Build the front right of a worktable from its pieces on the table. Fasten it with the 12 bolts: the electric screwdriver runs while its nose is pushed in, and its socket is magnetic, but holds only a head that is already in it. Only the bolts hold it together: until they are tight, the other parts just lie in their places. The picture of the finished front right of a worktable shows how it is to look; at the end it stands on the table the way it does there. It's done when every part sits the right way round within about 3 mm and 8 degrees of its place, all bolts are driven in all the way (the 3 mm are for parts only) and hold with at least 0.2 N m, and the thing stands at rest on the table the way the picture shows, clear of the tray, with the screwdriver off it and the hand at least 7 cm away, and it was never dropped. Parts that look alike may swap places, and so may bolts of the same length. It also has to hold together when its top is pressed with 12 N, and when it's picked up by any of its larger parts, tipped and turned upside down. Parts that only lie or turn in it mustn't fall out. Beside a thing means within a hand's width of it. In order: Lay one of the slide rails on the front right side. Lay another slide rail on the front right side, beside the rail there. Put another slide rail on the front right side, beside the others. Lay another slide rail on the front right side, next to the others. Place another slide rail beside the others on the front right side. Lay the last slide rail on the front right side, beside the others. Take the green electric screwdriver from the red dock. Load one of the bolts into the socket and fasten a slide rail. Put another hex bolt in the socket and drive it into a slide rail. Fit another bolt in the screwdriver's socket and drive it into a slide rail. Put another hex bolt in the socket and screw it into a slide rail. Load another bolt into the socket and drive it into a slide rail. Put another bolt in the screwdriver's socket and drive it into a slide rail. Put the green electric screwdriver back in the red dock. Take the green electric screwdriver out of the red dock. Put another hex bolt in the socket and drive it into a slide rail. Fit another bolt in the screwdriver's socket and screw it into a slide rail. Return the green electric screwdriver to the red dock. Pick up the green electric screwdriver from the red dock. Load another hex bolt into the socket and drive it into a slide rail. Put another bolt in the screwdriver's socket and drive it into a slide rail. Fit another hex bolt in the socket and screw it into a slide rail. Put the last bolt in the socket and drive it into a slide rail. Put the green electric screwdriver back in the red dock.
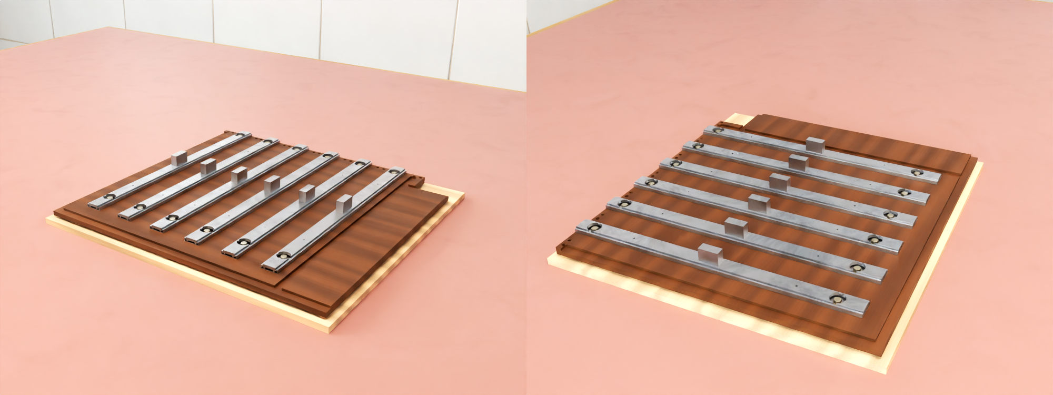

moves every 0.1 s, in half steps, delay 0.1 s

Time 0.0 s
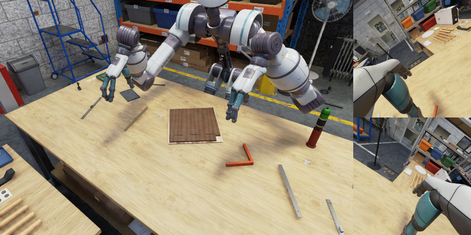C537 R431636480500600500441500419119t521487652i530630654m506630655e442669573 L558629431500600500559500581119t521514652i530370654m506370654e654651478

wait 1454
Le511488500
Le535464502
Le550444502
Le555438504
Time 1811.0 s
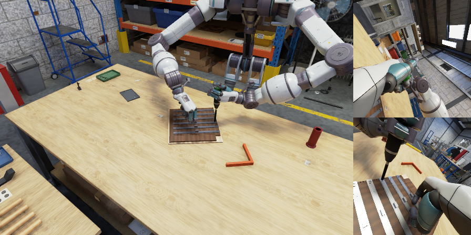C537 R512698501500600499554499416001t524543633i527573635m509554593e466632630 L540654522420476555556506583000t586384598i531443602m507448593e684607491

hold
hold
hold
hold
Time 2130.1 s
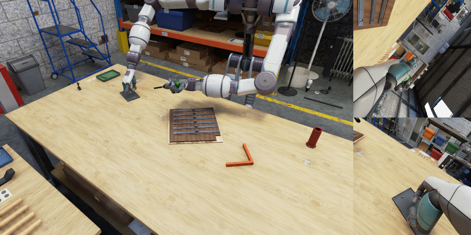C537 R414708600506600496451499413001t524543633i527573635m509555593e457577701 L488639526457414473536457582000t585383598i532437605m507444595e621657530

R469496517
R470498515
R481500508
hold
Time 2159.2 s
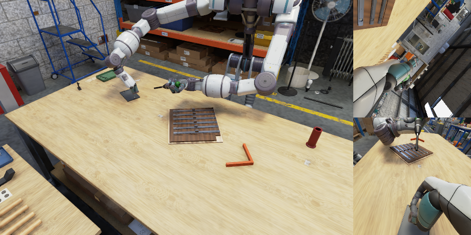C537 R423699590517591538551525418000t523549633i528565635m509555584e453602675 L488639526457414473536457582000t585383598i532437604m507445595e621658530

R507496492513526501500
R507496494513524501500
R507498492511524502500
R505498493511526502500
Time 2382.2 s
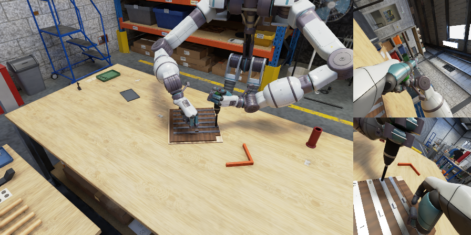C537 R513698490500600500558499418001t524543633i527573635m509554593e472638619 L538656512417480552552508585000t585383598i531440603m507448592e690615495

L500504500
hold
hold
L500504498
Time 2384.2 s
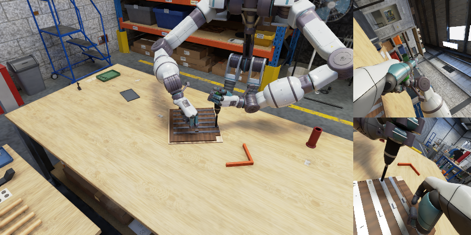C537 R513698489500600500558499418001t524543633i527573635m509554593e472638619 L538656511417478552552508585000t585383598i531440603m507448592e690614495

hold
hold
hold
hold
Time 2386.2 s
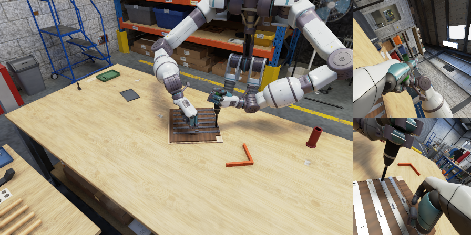C537 R513698490500600500558499418001t524543633i527573635m509554593e472638619 L538657511417480552552508585000t585383598i531440603m507448592e689615495

L500506500
hold
hold
hold
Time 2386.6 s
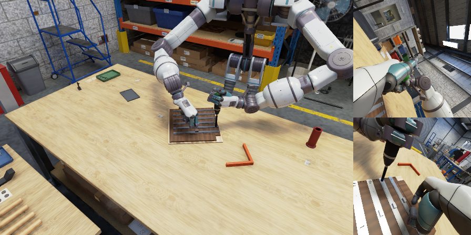C537 R513698490500600500558499418001t524543633i527573635m509554593e472638619 L538657512417480552552508585000t585383598i531440603m507448592e689615495

hold
hold
L500504500502502502500
hold
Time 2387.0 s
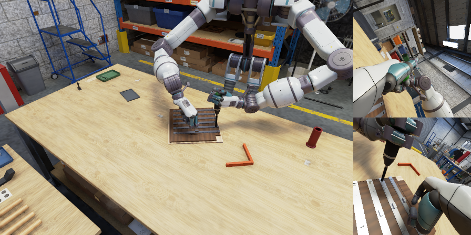C537 R513698490500600500558499418001t524543633i527573635m509554593e472638619 L538657512417480552552508585000t585383598i531440603m507448592e689615495

L502502498
L502498498
L504498499
L504498499
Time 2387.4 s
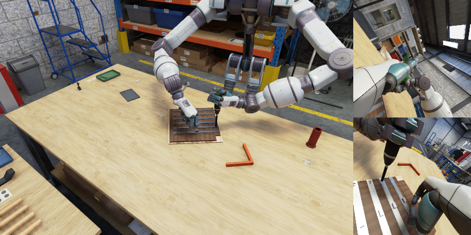C537 R513698490500600500558499418001t524543633i527573635m509554593e472638619 L538656511417479552552508585000t585383598i531440603m507448592e689615495

hold
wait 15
L500502500
L498504500
L498506500
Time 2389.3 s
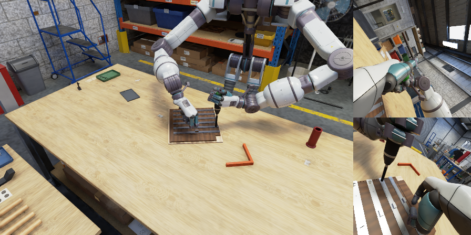C537 R513698489500600500558499418001t524543633i527573635m509554593e472638619 L539656511418479552552508585000t585383598i531440603m507448592e690615495

L498508500
hold
hold
hold
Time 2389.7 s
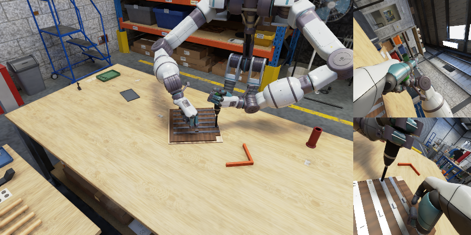C537 R513698489500600500558499418001t524543633i527573635m509554593e472638619 L538657511417479552552508585000t585383598i531440603m507448592e690615495

hold
L500500498
L501496496
L503494497
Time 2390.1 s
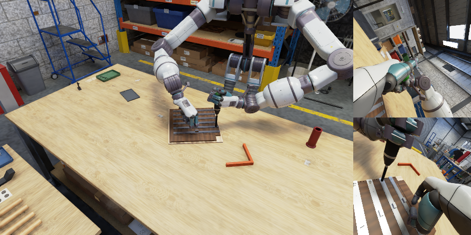C537 R513698490500600500558499418001t524543633i527573635m509554593e472638619 L538657511417480552552508585000t585383598i531440603m507448592e689615495

L503494497
L502494498
L502494498
L500492500
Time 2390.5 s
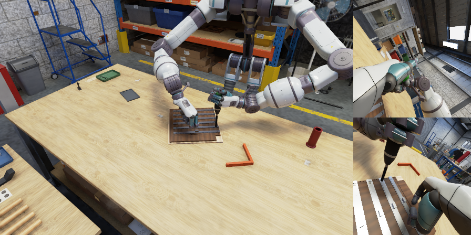C537 R513698489500600500558499418001t524543633i527573635m509554593e472638619 L539656511418478552552507585000t585383598i531440603m507448592e690615495

L500488500i500501496
hold
hold
Lm500499495
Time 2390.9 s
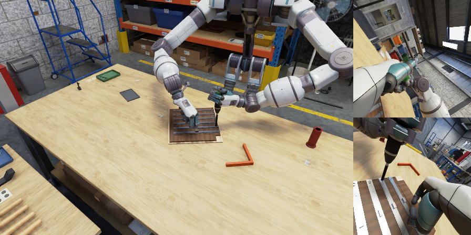C537 R513698489500600500558499418001t524543633i527573635m509554593e472638619 L539654511418478552552508585000t585383598i531440603m507449592e690614495

hold
hold
hold
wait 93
R497500505500502500500 L500496502
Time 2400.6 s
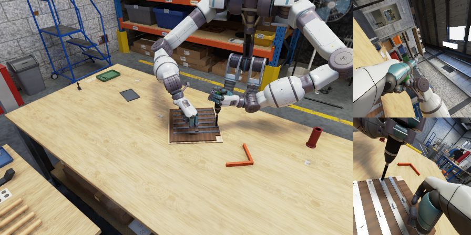C537 R513698489500600500558499418001t524543633i527573635m509554593e472638619 L539655511418478552552508585000t585383598i531441602m507449591e690614495

R485500518500508500500e488492521 L500492502
R471500535500518500500 L500486500
R453498555500528500500 L498480502
R442500570500536498500 L497476505500500500500
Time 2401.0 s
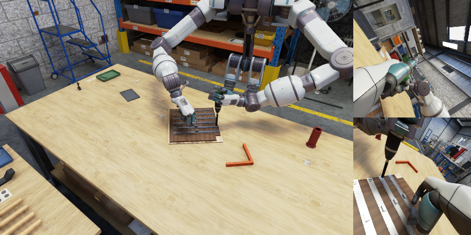C537 R508698494500600500550500413001t524543633i527573635m509554593e470637624 L539653510418478552552508585000t585383598i531441602m507449591e691613495

R431496575500540498500 L493472506502498502500e497494497
R429496575500542498500 L485474507505496505500
R427498576500542498500 L474484510512496510500
R427502576500542500500 L466490512515494513500
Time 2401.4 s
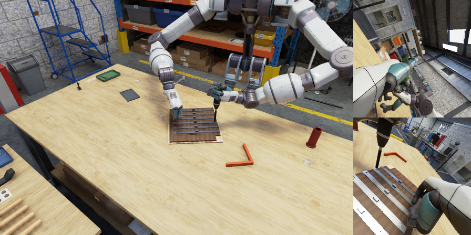C537 R494697510502600499522499402001t524543633i527573635m509554593e464634644 L537647512418473550550506586000t585383598i531441602m507449591e691613495

R427500576500544500500 L464494512518492515500
R427500578500544500500 L464492512518492515500
R428502582500542500500e490464582 L462494513518492515500e451542511
R430502581500542500500 L462494513520492514500
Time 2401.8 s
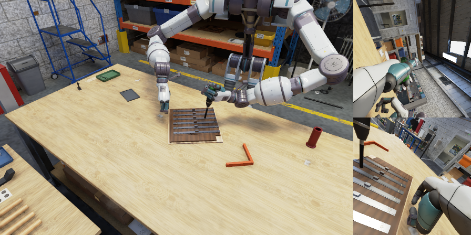C537 R478697527502600499489499401001t524543633i527573635m509554593e462629664 L529646514419458541546500589000t585383598i531441602m507449591e683622496

R430502581500542498500 L460494513520492514500
R430502581502544498500 L460494515518492515500
R427502580500544500500 L463494516518492515500
R427506580500542500500 L463494516520492514500e447542522
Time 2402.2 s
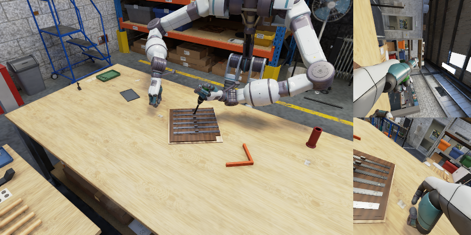C537 R463698544503600497458499409001t524543633i527573635m509554593e461620680 L521644516423444531542492591000t585383598i531441602m507449591e672631500

R427510580500542500500 L463496516520492514500
R426508580500544500500 L461494517518492516500
R428506582500544500500e495444540 L461498517520492514500
R430502583500542500500 L461494517520494514500
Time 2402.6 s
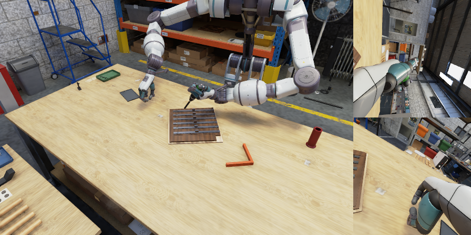C537 R447699562503600496432499427001t524543633i527573635m509554593e460611692 L513643519429432518538484591000t585383598i531441602m507449591e661641505

R434502582500542500500 L460494515520492514500
R438502579500544500500 L460494515520492516500e440536536
R433498578500544502500 L461492517520492516500
R429496579502542500500 L460490515520492514500
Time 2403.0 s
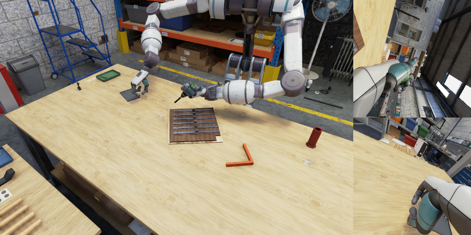C537 R433700579502600494412499452001t524543633i527573635m509554593e459598699 L505641521437423504536476590000t585383598i531441602m507449591e649649512

R427498580502542500500 L462492513520492514500
R427500580500544500500 L464492512520494514500
R427500580500544500500 L466494514520494514500e445522539
R427498580500542500500 L468494513517494513500
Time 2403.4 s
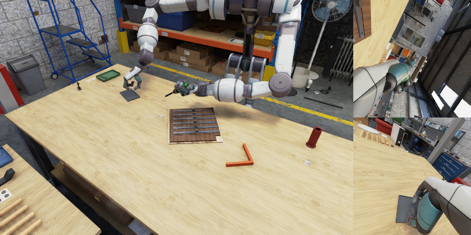C537 R417699596501600493402499482001t524543633i527573635m509554593e458586702 L497640523446417491535467588000t585383598i531441602m507449591e637656521

R431498579500542500500 L469494515515494511500
R440508571500538500500 L472496512514494509500
R458526550502528502500 L477496509512496508500
R476542532502516502500 L483496506510498506500
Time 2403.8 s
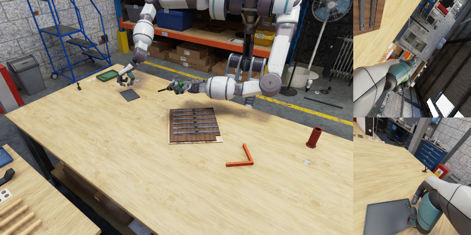C537 R403700611499600492401500511001t524543633i527573635m509554593e457577702 L492639525453414480534461586000t585383598i531441602m507449591e627659528

R490546512 L484496503510496506500
R498536502 L489496505510496506500
R502520500
L498498500
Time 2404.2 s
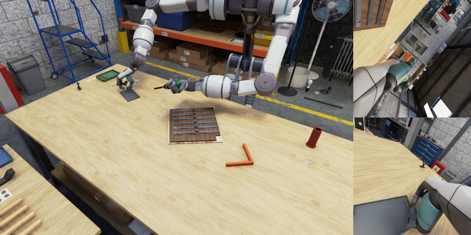C537 R401709614499600493401500516001t524543633i527573635m509554593e458587702 L489639526458413474534458584000t585383598i531441602m507449591e622661533

hold
L500498500
hold
hold
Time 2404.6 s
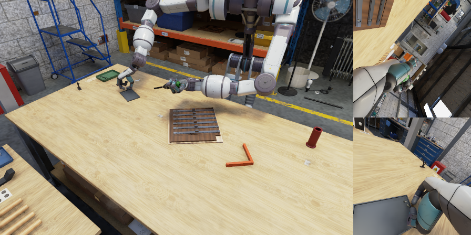C537 R401709614498600493401499516001t524543633i527573635m509554593e459587702 L489639526458413474534458584000t585383598i531441602m507449591e622661533

hold
hold
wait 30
R496502491
R487504478
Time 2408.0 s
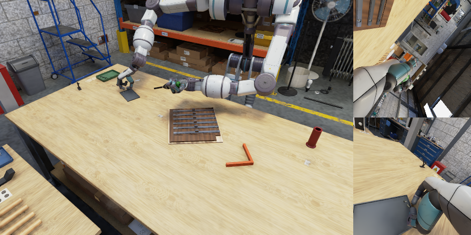C537 R401709614498600493401499516001t524543633i527573635m509554593e459587703 L489639526458413474534458584000t585383598i531441602m507449591e622661533

R487506480
R494506491i500499500
R500506498t500501500
R502506500t500504499i500497499m500500498
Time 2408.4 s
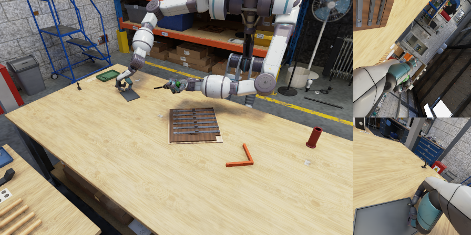C537 R399710611499600493401500516001t524543633i527573635m509554593e459593702 L489639526458413473534458584000t585383598i531441602m507449591e622661533

Rt501506498i501495498m500499496
Rt501506498i501495498
R502500500500490500500t500499501i500501501m500500502
R504500499500476500500m500500503
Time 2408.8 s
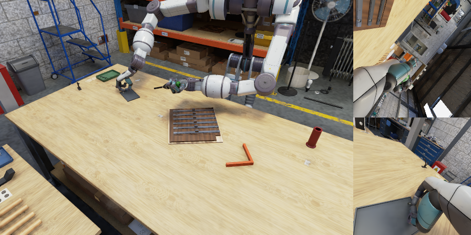C537 R399711611498600493401499516000t525548631i528569634m509553589e460594702 L489639526458413474534458584000t585383598i531441602m507449591e622661533

R504500501500468500500
R504500501500464500500t500498501m500501501
R504500501500464498500
R504498501498464498500
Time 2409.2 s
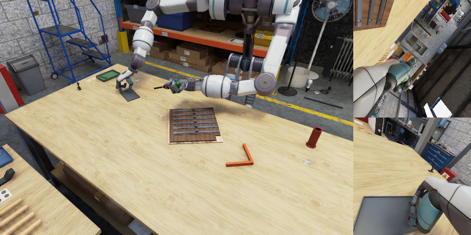C537 R400711611499600493400499494000t524545633i527571635m509553592e459588703 L489639526458413474534458584000t585383598i531441602m507449591e622661533

R504498501498464500500
R505500503498464500500
R505500505500464498500
R503498503500464498500
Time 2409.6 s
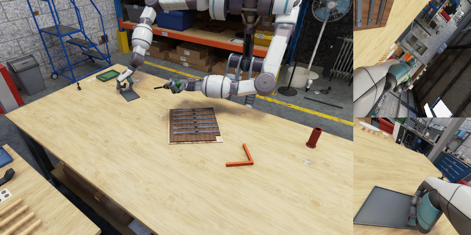C537 R401711611501600493405499468000t524545633i527572635m509554593e458581703 L489639526458413474534458584000t585383598i531441602m507449591e622661533

R500498502498466500500
R503500503498466500500
R503502505500464498500
R501500506500464498500
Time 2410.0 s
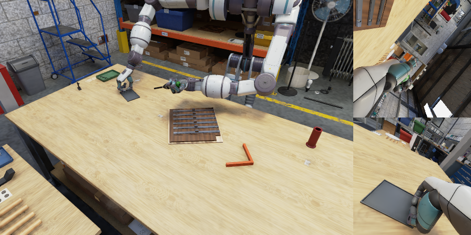C537 R402711611503600494417499445000t524545633i527572635m509554593e457576702 L489639526458413474534458584000t585383598i531441602m507449591e622661533

R501498504500472498500
R500498502500482500500
R502498500500490500500
Ri500501500
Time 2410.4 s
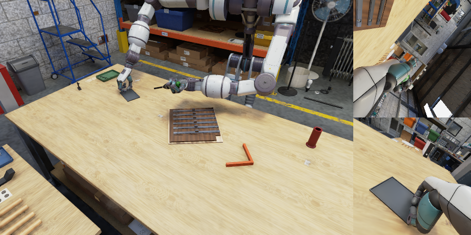C537 R402711612504600495430499428000t524545633i527572635m509554593e457575702 L489639526458413474534458584000t585383598i531441602m507449591e622661533

R499494504500508500500t500498500i500502500
R496492511500518500500
R494488511498524500500
R497492513500526500500
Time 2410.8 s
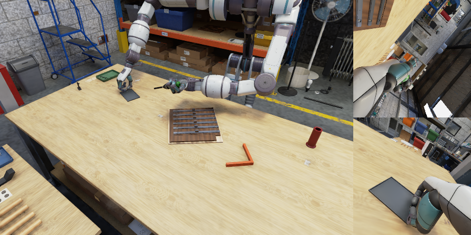C537 R401710613504600495427499432000t524543633i527573635m509554593e457573702 L489639526458413474534458584000t585383598i531441602m507449591e622661533

R496494511500518500500
R499498504500508500500
hold
hold
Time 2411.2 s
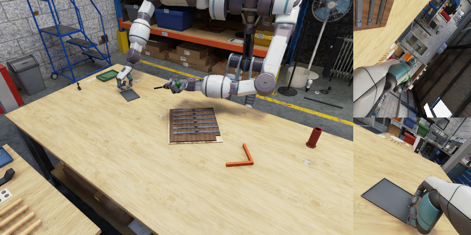C537 R401709615504600493419499442001t524543633i527573635m509554593e457571702 L489639526458413474534458584000t585383598i531441602m507449591e622661533

hold
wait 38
R498500500500498500500t500503500i500498500
R495504497500494500500t500506500i500495500
R495506495500490500500
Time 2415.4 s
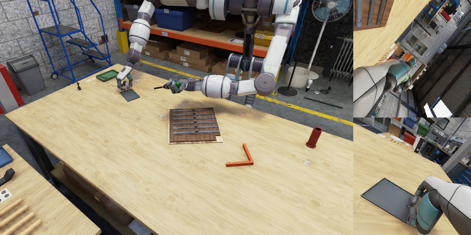C537 R401709615504600494419499441000t524543633i527573635m509554593e457571702 L489639526458413474534458584000t585383598i531441602m507449591e622661533

R497508495500488500500t500504500i501495500
R498506498500490500500t500504500i501495500
R500506500t500500499i500499499
R500506500t501505497i501495497m500500498
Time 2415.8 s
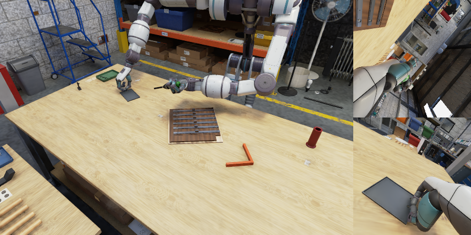C537 R400711614504600494424499435000t524549634i528567636m509554593e457574702 L489639526458413474534458584000t585383598i531441602m507449591e622661533

Rt502511494i502490494m500499496
Rt502516492i503485492
R503498495m500500496
R507498492m500500496
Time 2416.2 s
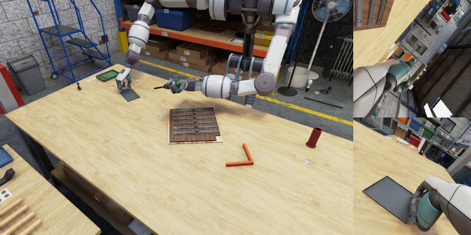C537 R400711614504600494424499435000t525551633i528566635m509554589e457575702 L489639526458413474534458584000t585383598i531441602m507449591e622661533

R508500492m500500496
R508502492m500500496
R508500492m500500496
R507498494m500500496
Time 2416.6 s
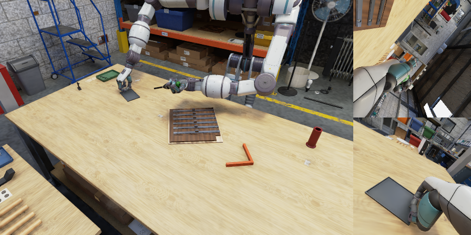C537 R401711613504600494424499435000t524551633i528565635m509554584e457575702 L489639526458413474534458584000t585383598i531441602m507449591e622661533

R507500494m500500497
R507502494m500501497
R507502494
Rm500502498
